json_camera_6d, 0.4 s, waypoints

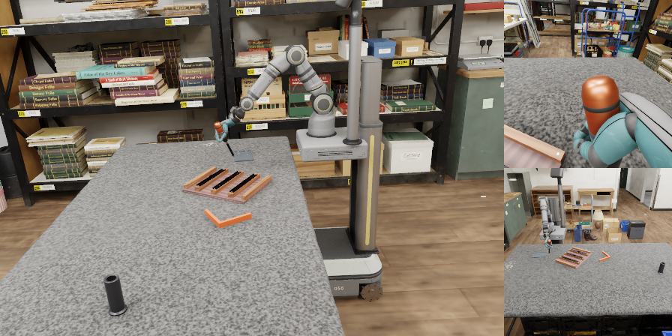R -157 -130 2007, -19 95 -24, -84 -3 54, 0, tips 12 27 101, 17 35 102, 4 36 101. Base. Camera 743, -6 -93 -36
{"arm": {"position": [-0.157, -0.130, 2.007], "rotation": [-0.503, -0.307, -0.808, -0.844, -0.029, 0.536], "gripper": 0.000, "thumb": [0.012, 0.027, 0.101], "index": [0.017, 0.035, 0.102], "middle": [0.004, 0.036, 0.101]}, "base": [0.000, 0.000, 0.000]}

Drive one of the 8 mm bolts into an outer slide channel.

{"arm": {"position": [-0.165, -0.122, 1.926], "rotation": [-0.332, -0.515, -0.790, -0.859, -0.181, 0.479], "gripper": 0.000, "thumb": [0.014, 0.037, 0.099], "index": [0.015, 0.020, 0.094], "middle": [0.004, 0.036, 0.101]}, "base": [0.000, 0.000, 0.000]}
